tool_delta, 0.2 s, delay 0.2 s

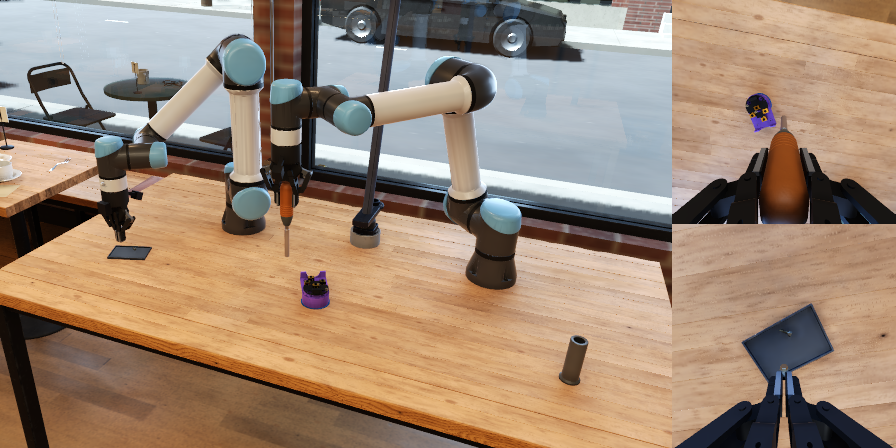R -620 827 1609, 0 100 0, 87 0 -49, 3. L -103 604 1414, 1 100 1, -98 1 18, 35. Camera 1664, 2 43 90, 100 -4 0

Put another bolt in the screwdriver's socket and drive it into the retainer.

R507570479484516514498 L500500499498500500490
